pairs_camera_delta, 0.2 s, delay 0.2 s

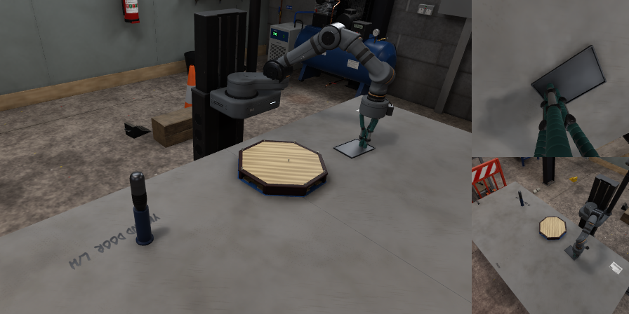R 528 -53 1473, -4 85 52, -71 34 -61, 6. Base. Camera 715, 4 -85 -52

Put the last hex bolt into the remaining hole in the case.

position x=-2 y=-6 z=+0 rotation rx=+0.1 ry=-1.3 rz=-0.8 grip=-5 | base forward=+0 left=+0 turn_left=+0.0
